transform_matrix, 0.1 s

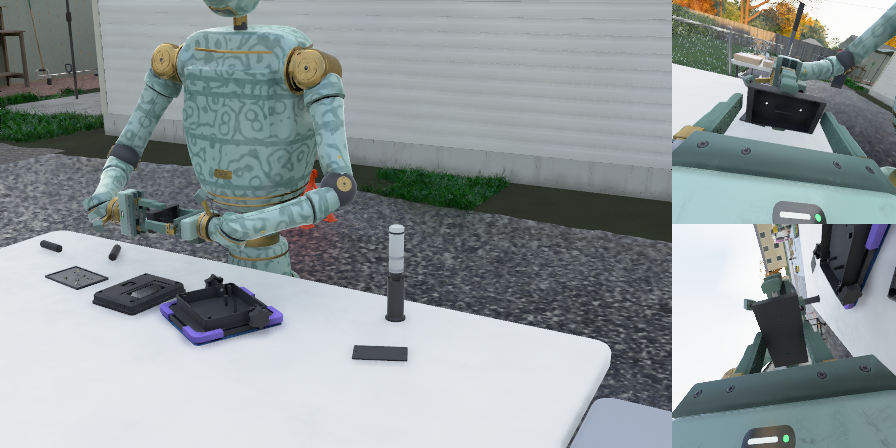R 387 -10 190, 0 100 0, 0 0 -100, 50. L 387 10 191, -1 -100 0, -100 1 0, 109. Base. Camera 1780 1327 742, -82 -49 -29, -51 86 -1
right matrix: 1.000 -0.002 0.001 0.387 -0.001 0.003 1.000 -0.010 -0.002 -1.000 0.003 0.190; gripper: 0.050
left matrix: 0.002 -1.000 -0.006 0.387 -0.001 0.006 -1.000 0.010 1.000 0.002 -0.001 0.191; gripper: 0.109
base: 0.000 0.000 0.000

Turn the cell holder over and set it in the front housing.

right gripper: 0.044
left matrix: 0.002 -1.000 -0.006 0.387 -0.002 0.006 -1.000 0.008 1.000 0.002 -0.002 0.191
